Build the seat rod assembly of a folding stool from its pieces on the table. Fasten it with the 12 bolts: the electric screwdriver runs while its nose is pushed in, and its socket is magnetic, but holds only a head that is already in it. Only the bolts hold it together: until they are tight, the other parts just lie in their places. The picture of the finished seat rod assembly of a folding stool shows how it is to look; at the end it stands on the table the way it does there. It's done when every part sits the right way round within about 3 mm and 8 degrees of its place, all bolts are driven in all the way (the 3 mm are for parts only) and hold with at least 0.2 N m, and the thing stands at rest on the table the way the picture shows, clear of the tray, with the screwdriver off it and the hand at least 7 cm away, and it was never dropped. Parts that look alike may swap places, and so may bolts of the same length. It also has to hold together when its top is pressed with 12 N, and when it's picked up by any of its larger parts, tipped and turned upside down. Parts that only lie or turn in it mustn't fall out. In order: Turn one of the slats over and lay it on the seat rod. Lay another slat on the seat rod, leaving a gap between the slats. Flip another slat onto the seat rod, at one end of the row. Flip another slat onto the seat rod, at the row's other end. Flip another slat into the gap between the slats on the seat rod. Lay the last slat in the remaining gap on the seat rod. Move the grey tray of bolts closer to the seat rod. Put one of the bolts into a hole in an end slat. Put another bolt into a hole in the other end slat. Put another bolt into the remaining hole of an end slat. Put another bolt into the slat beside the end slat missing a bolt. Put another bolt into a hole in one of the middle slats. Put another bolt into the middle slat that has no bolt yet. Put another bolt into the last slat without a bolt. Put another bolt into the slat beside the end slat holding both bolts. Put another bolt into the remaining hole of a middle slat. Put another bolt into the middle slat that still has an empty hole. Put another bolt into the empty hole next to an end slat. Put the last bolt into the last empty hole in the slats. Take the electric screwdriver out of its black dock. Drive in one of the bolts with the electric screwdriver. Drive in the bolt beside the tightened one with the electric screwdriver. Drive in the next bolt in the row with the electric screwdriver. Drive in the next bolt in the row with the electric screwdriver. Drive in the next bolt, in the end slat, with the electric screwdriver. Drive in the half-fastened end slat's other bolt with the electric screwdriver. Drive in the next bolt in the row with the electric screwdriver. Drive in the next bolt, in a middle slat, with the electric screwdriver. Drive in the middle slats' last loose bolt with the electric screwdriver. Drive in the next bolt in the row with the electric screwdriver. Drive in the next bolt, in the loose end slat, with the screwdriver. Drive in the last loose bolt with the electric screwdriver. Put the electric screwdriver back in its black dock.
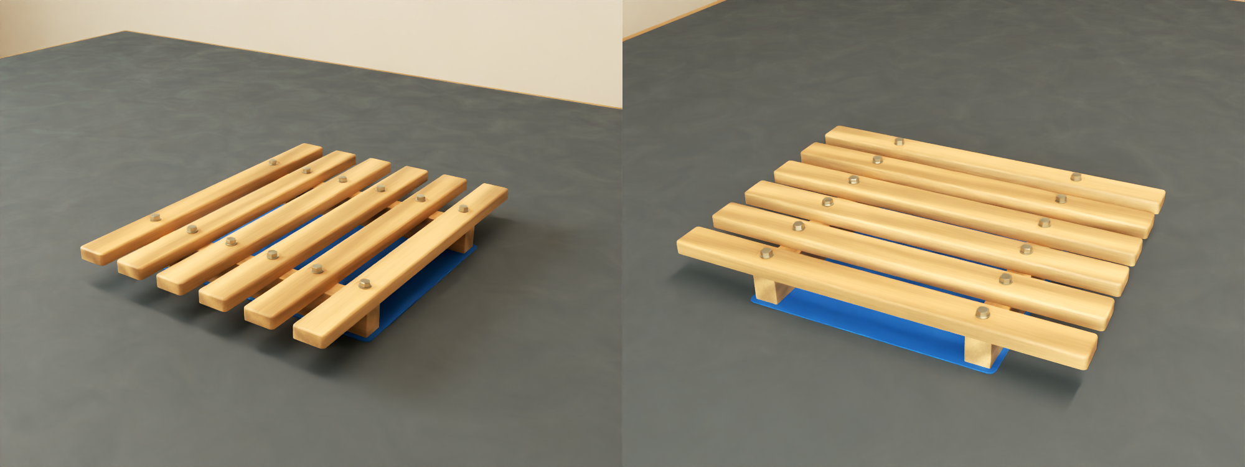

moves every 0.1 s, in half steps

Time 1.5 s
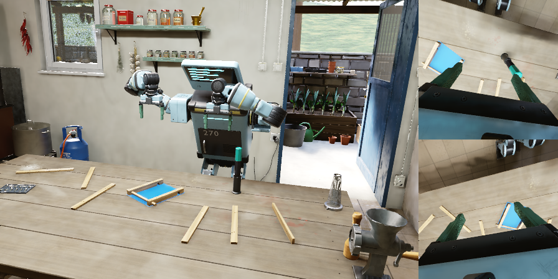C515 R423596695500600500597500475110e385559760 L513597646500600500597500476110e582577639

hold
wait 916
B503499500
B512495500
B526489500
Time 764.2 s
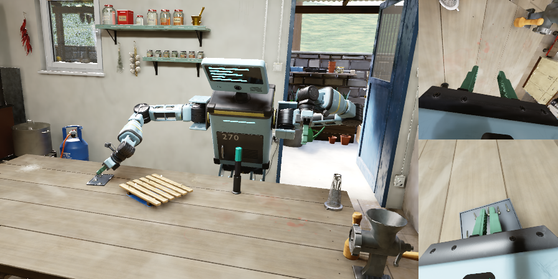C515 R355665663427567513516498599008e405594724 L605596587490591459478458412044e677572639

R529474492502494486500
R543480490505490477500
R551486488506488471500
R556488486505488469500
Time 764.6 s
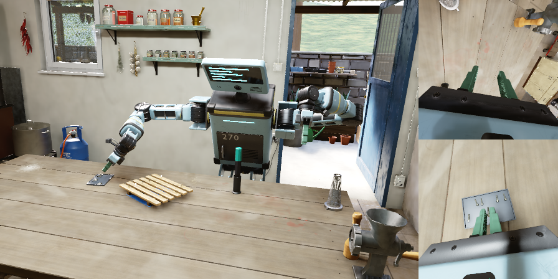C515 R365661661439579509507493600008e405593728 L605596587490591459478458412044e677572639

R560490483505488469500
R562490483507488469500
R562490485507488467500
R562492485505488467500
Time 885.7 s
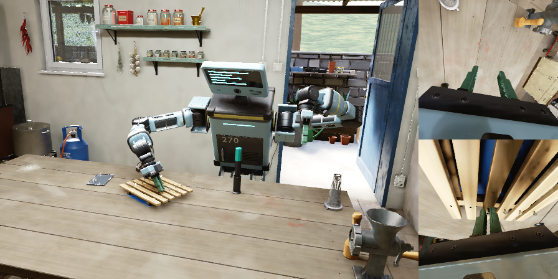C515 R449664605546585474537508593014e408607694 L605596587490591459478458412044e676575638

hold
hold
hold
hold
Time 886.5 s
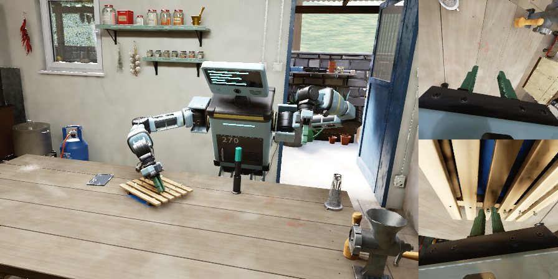C515 R449664605546585475537508593014e408608694 L605596587490591459478458412044e676575638

hold
hold
hold
hold
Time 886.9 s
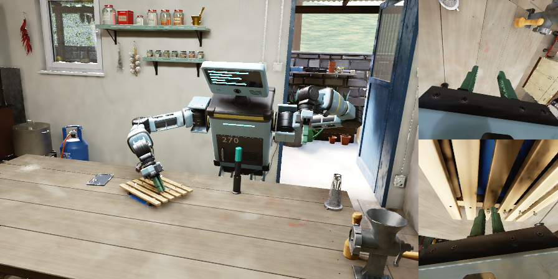C515 R449664605546585475537508593014e408608694 L605596587490591459478458412044e676575638

hold
hold
hold
hold
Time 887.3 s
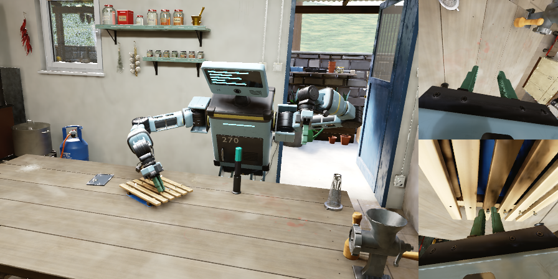C515 R449664605546585475537508593014e408608694 L605596587490591459478458412044e676575638

hold
hold
hold
hold
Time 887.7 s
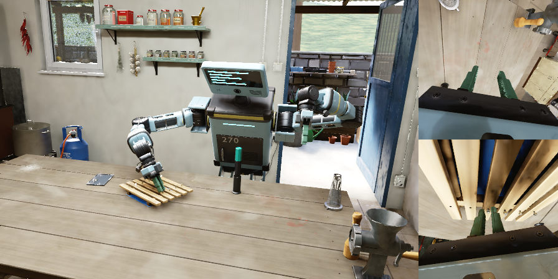C515 R449664605546585475537508593014e408608694 L605596587490591459478458412044e676575638

hold
hold
hold
hold
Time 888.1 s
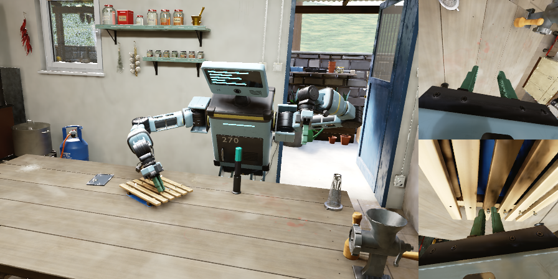C515 R449664605546585475537508593014e408608694 L605596587490591459478458412044e676575638

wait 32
R500498500
R500494500
R498490502
R496486503
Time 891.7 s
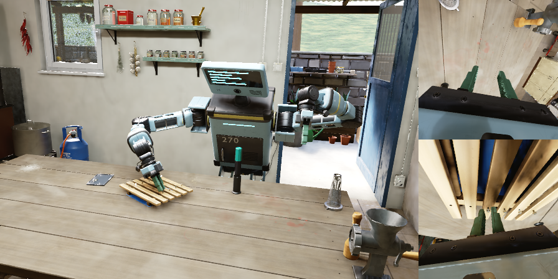C515 R449663605546585475537508593014e408607694 L605596587490591459478458412044e676575638

R491482505501498504500
R483480511501498508495
R470480519504498514500
R457482527507498519500
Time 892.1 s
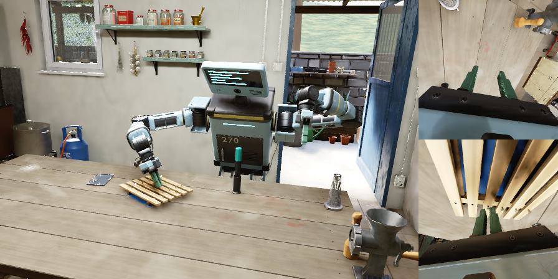C515 R445659607541588476535509593008e407605696 L605596587490591459478458412044e676575638

R444486533508498525500
R433494540508496529500
R426496543509496533500
R424496544511496535500
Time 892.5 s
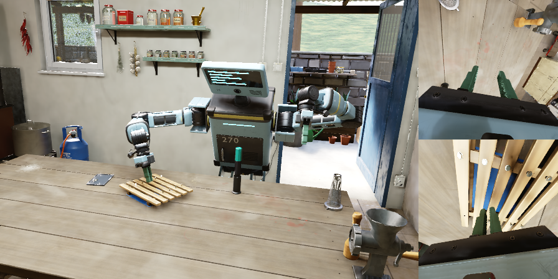C515 R431656616521596483531510594008e406601701 L605596587490591459478458412044e676575638

R424496544511496535500
R424498546511496535500
R424500544511496535500e496486525
R422502544511496535500
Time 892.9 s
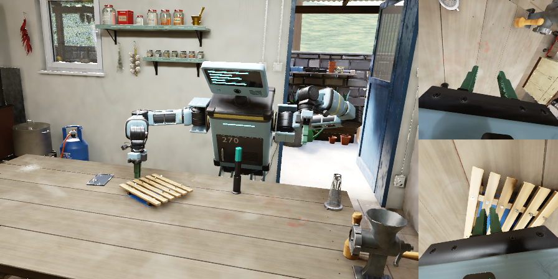C515 R414656626495600491526510596008e405598707 L605596587490591459478458412044e676575638

R424504544511496533500
R424506544509496533500
R422504544509496535500
R422502544511496535500
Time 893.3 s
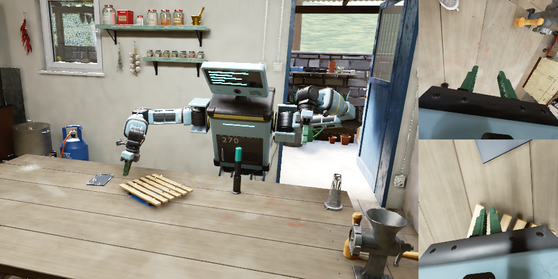C515 R396657636470595498520508598008e404598713 L605596587490591459478458412044e676575638

R424502544511496535500
R424504544509496535500
R426508543509496535500
R428510545511496535500
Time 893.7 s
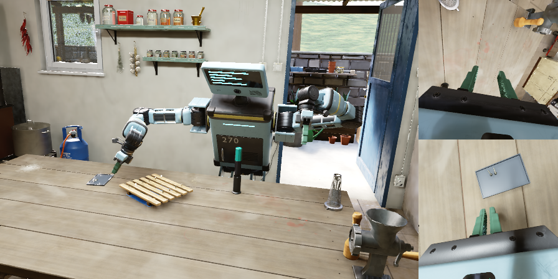C515 R379658646446584504515505599008e404598719 L605596587490591459478458412044e676575638

R431512541511496533500
R437516538509496531500
R448520530508498525500
R457520523505498519500
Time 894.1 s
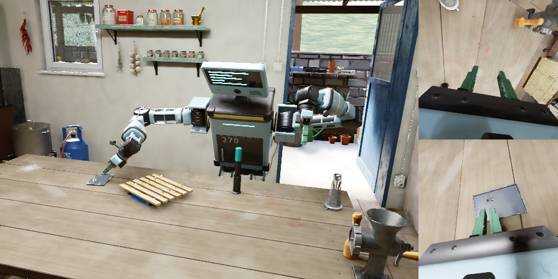C515 R365661654428569508512501599008e404599723 L605596587490591459478458412044e676575638

R470520517504498514500
R485518510501498508500
R494514503501500504500
R498510500
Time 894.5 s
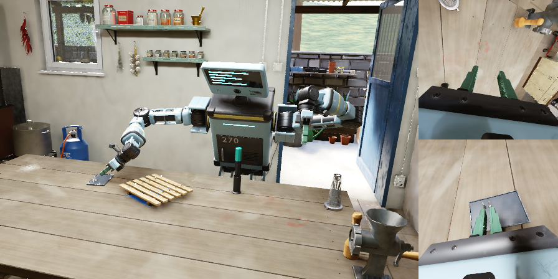C515 R361665656423564509511500599008e404600723 L605596587490591459478458412044e676575638

hold
hold
R500500500
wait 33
R496502501
R492504501
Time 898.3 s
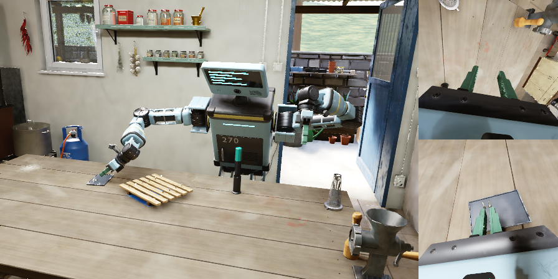C515 R360666656424564509511500599008e404600722 L605596587490591459478458412044e676575638

R484506502500498500500
R477508506500496500500
R469512507500496500500
R467514507
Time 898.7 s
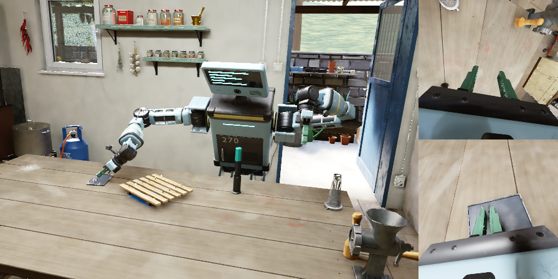C515 R355668657423564507509500600008e404601723 L605596587490591459478458412044e676575638

R470516504500498500500
R474514504500496500500
R482514503e499496496
R488514502
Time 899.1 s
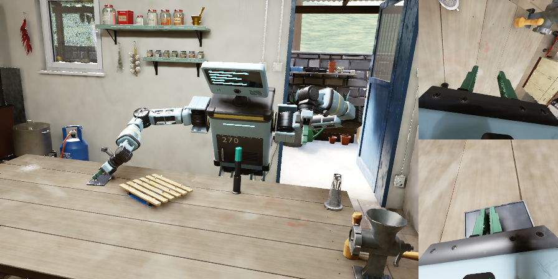C515 R350671658423564506507499600008e404601722 L605596587490591459478458412044e676575638

R494510499
R498508500
R498502500
hold
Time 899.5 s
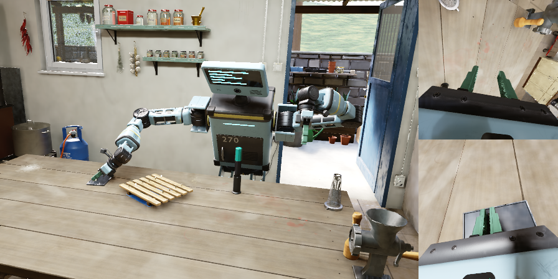C515 R349673658423564506507500600008e404601721 L605596587490591459478458412044e676575638

hold
R500500500500500500492
hold
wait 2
R500500502
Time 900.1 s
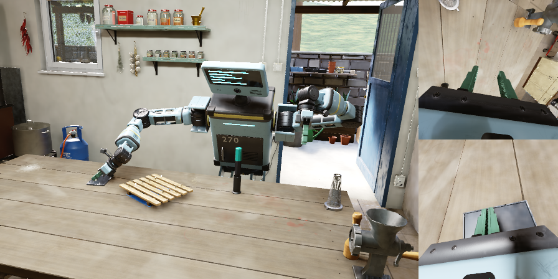C515 R349673658423564506507500600003e404601721 L605596587490591459478458412044e676575638

R501500504
R501500508
R502500512
R502500512
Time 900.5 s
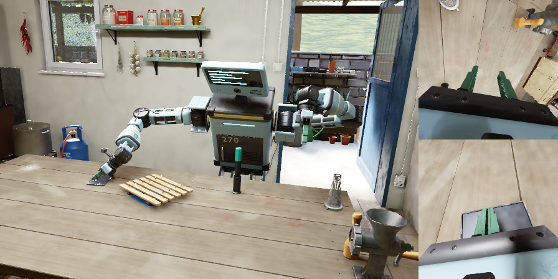C515 R349673660423564506507500600003e405600723 L605596587490591459478458412044e676575638

R501500510
R501500506500500500514
R501500504500500500511
hold
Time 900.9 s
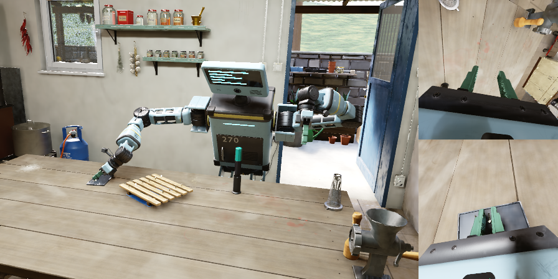C515 R349673661423564506507500600016e405600724 L605596587490591459478458412044e676575638

hold
hold
R500496498
R502492498
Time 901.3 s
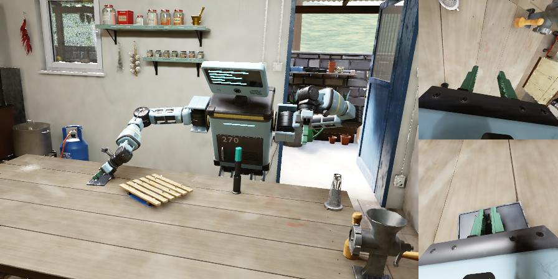C515 R349672661423564506507500600014e405600724 L605596587490591459478458412044e676575638

R508486499
R516482498500502500500
R528482496
R538484494500504500500
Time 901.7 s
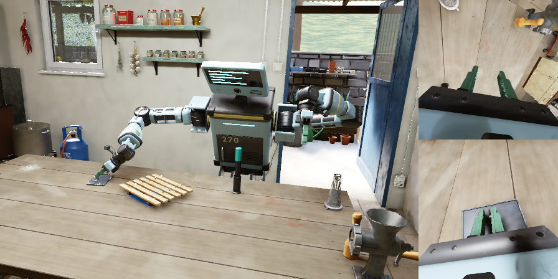C515 R354668661423564507508500600014e405599726 L605596587490591459478458412044e676575638

R538484494
R534488495500504500500
R526492496
R516494498500502500500
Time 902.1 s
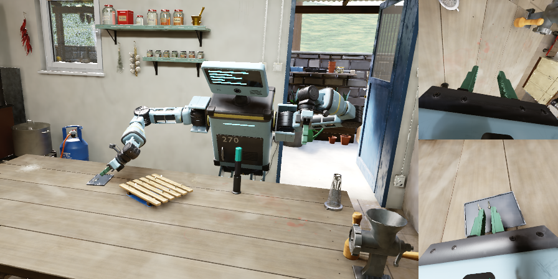C515 R361666660423564508511500599014e405599725 L605596587490591459478458412044e676575638

R508498499
R502500500
hold
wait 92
R496502501
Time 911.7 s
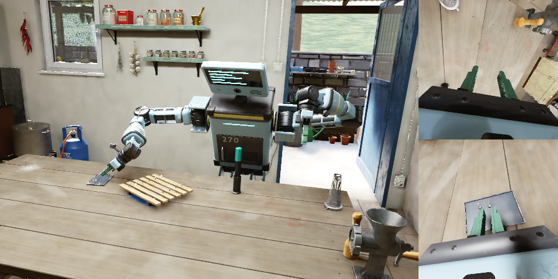C515 R361666660424564509511500599014e405599725 L605596587490591459478458412044e676575638

R492504501
R486510502500498500500
R478516503
R474518504500498500500
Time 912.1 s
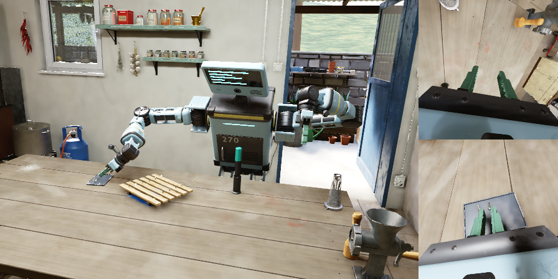C515 R358668660423564508510500599014e405599725 L605596587490591459478458412044e676575638

R477520506
R481518505500498500500
R486514502
R492510501
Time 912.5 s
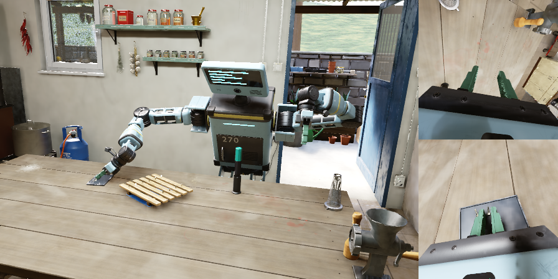C515 R354672661423564507509500600014e405600724 L605596587490591459478458412044e676575638

R496506501
R498504500
hold
hold
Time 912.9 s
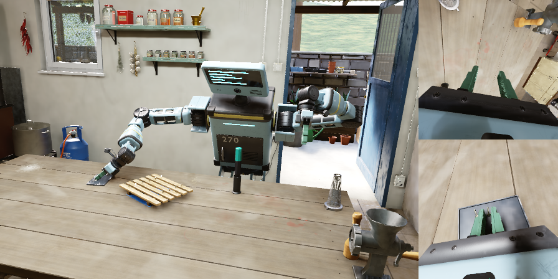C515 R353673661423564507509500600014e405600724 L605596587490591459478458412044e676575638

R500500500500500500486
hold
hold
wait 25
R500496500
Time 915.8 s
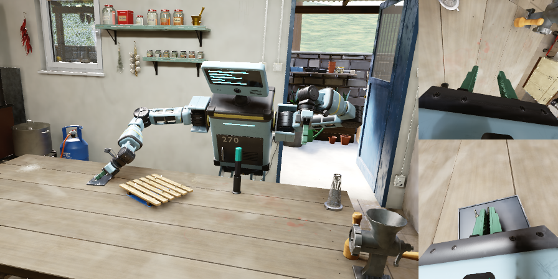C515 R353673661423564507509500600008e405600724 L605596587490591459478458412044e676575638

R500490500
R500484500
R500478500
R506472497499500496500
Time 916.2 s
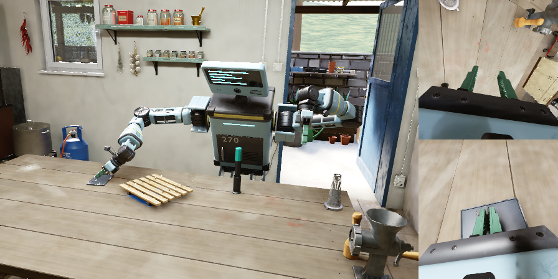C515 R353669661423564507509500600008e405599725 L605596587490591459478458412044e676575638

R515470490499500492500
R526470482498500488500
R537472474498500484500
R551474462496500476500
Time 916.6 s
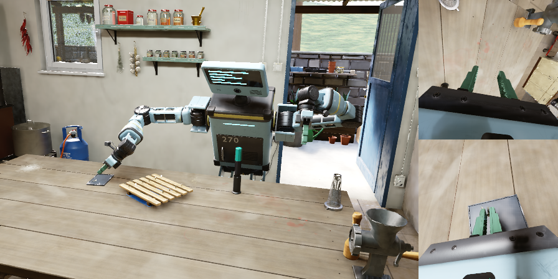C515 R359663657429570506509501600008e405598726 L605596587490591459478458412044e676575638

R562480454496502470500
R571484447495502466500
R577486444495500464500
R579486444495500464500e498494460
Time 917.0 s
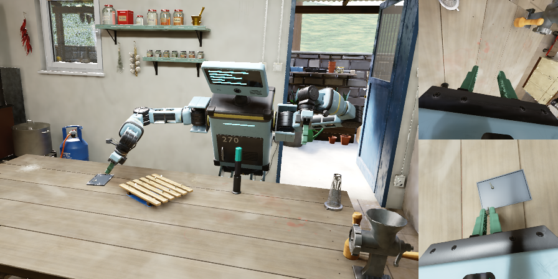C515 R374659646449586503510502599008e404598720 L605596587490591459478458412044e676575638

R579488444495502464500
R579492446495502464500
R579496446495500464500
R577492444495500464500
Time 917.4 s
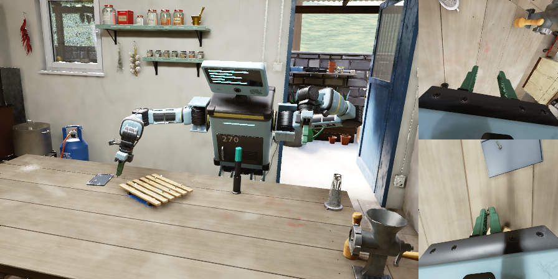C515 R392657634474596500511503599008e404598711 L605596587490591459478458412044e676574638

R577490444495500464500e503498455
R577492444495502464500
R577490446493502465500
R577494446493500465500
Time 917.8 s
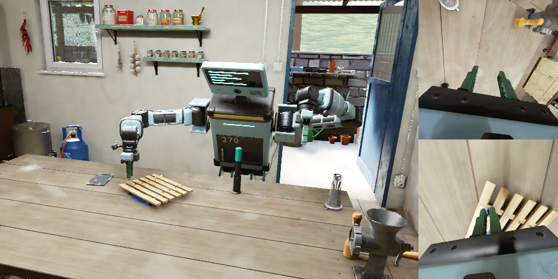C515 R409655621501600496513504599008e406598701 L605596587490591459478458412044e676575638

R575498446495500464500
R577502444495500464500
R577504444495502464500
R573504447495502466500
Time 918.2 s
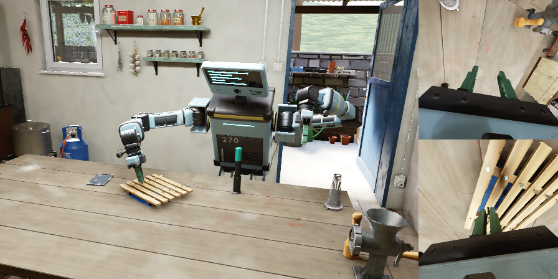C515 R426655609528596492515504599008e408602691 L605596587490591459478458412044e676575638

R567504450493500469500
R558506457494500473500
R550512466497502478500
R535514477498502486500
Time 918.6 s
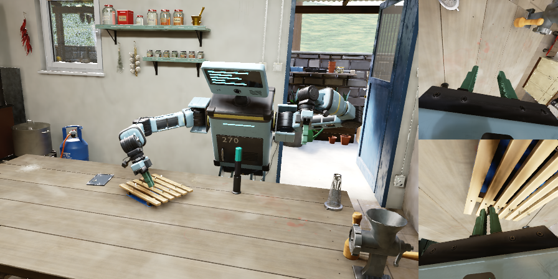C515 R439656599547588488517504599008e412606683 L605596587490591459478458412044e676575638

R522514485497500490500e506504489
R511510494
R504508497
hold
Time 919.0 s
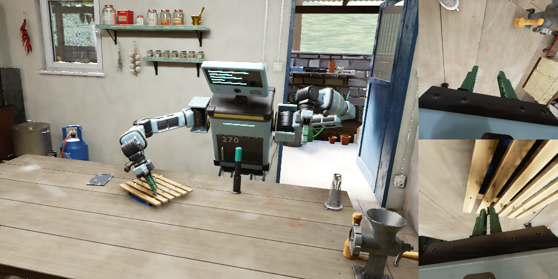C515 R442659597551585487517505598008e413607681 L605596587490591459478458412044e676575638

hold
hold
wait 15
R500502500
R500508502504504499500
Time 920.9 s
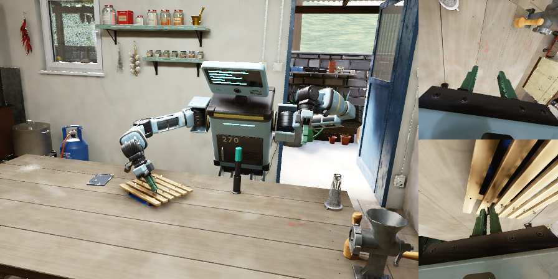C515 R442659597550585487517505598008e413607681 L605596587490591459478458412044e676575638

R500514502506508499500
R498516500504508499500
R498514500504506499500
R500508500
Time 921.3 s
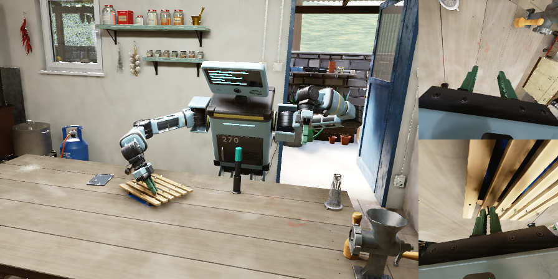C515 R442662597550586488522501597008e413608681 L605596587490591459478458412044e676575638

R500504498
R500504498
hold
hold
R500500500
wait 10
R500502500
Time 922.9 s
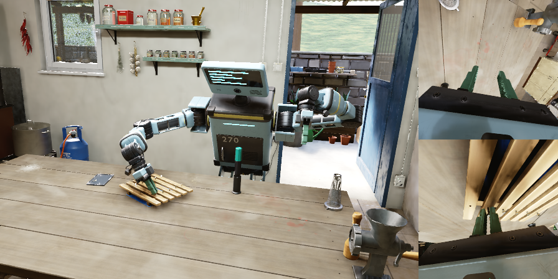C515 R442663597550586488522501597008e413609681 L605596587490591459478458412044e676575638

R500504500
R500506500
R500506500500500500514
R500506500500500500506
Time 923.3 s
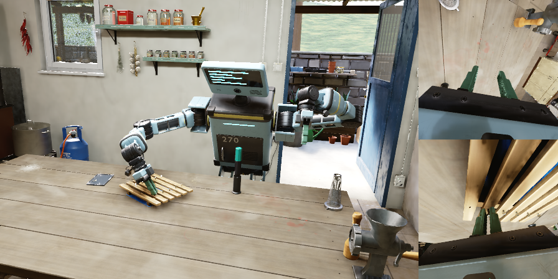C515 R442664597550586488522501597014e413609681 L605596587490591459478458412044e676575638

hold
hold
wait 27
R500498500
R498494500
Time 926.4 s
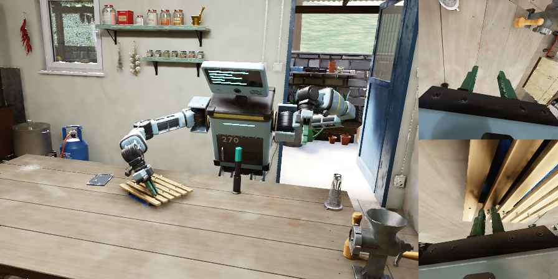C515 R442664597550586488522501597014e414609681 L605596587490591459478458412044e676575638

R498490500
R498486502
R493484505500500502500
R485482510499500506500
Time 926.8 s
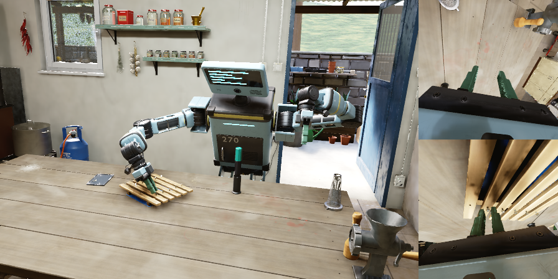C515 R441662598550586488522501597014e413608681 L605596587490591459478458412044e676575638

R474482518500498512500
R463484526501496518500
R453484535501494522500
R441486541502492528500
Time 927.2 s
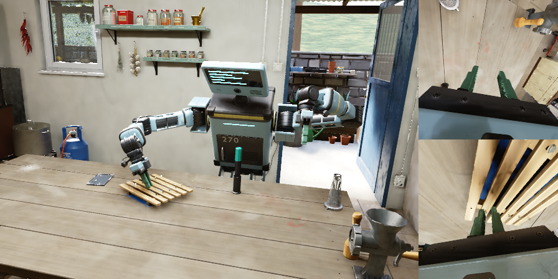C515 R433658603539592489519504598014e410604687 L605596587490591459478458412044e676575638

R434490546503492532500
R430492549501492534500
R428496549501492534500
R426498549501492534500
